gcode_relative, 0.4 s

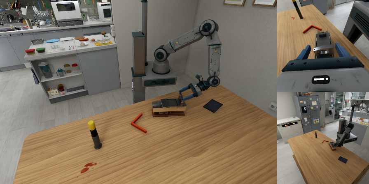R 136 -348 171, -87 7 -49, 8 100 -1, 86. Base. Camera -273 -1138 811, 9 80 -59, 99 -12 -2

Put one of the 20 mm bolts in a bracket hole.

G91 G1 X63.7 Y7.6 Z0.4 A-1.1 B-21.9 C0.9 S46.1
